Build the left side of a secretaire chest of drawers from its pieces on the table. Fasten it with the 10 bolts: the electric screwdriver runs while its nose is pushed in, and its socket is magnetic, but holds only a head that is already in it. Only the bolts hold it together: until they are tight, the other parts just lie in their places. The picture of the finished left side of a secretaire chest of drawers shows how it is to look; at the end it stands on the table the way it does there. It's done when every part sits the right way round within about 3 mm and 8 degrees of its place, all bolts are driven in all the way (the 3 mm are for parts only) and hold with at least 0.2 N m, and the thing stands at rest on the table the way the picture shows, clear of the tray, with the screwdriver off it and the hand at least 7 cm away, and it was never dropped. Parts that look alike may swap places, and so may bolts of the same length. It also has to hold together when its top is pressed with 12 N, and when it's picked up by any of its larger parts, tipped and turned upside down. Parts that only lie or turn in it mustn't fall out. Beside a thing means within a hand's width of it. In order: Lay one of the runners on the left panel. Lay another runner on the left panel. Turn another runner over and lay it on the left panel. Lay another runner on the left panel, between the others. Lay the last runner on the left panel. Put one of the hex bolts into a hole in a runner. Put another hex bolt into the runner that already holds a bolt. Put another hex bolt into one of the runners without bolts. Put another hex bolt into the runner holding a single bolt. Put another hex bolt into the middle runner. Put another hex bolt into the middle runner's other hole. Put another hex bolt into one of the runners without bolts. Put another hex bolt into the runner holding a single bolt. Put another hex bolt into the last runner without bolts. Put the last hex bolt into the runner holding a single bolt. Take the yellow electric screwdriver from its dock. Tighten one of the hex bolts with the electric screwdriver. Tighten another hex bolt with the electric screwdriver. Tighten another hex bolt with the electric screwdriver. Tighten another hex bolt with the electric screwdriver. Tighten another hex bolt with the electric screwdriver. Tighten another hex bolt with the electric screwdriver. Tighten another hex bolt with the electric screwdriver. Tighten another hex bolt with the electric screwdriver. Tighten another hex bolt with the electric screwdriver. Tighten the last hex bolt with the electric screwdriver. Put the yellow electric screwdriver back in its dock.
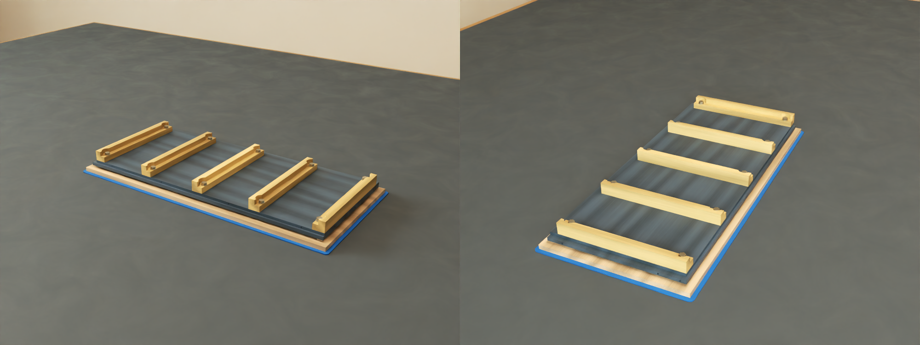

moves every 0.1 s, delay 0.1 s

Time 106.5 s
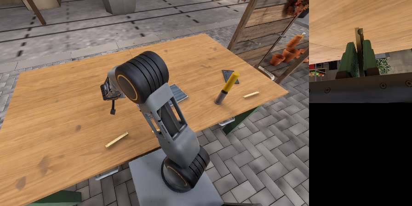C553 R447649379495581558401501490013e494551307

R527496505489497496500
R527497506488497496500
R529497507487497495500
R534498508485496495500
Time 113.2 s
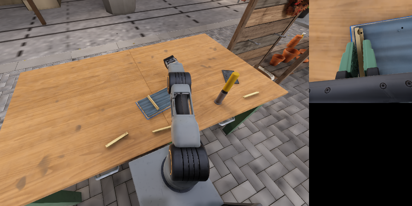C553 R546659399541563435416498445013e526599352

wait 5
R500500500
R500500500500500500516
hold
hold
hold
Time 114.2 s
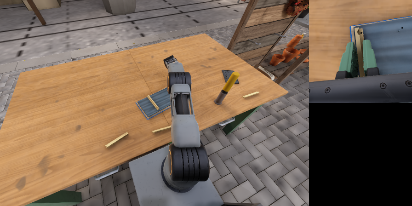C553 R546659399542563435416498445013e526599352

hold
hold
hold
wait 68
R500498500
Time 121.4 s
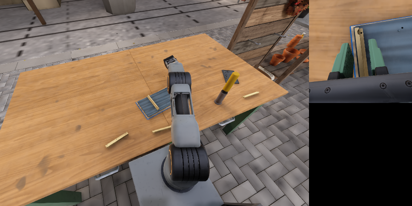C553 R546659399542563435416498445029e526599352

R500493501
R498487501500499500506
R492483499501497500500
R483483497500495500500
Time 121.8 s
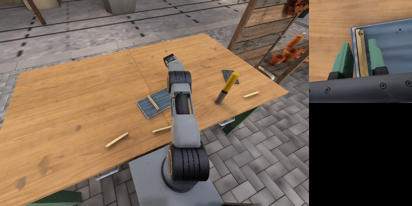C553 R545655399542564435417498444029e526597352

R471487494500492500500
R461493491500488500500
R454497489500486500500
R452500487500485500500
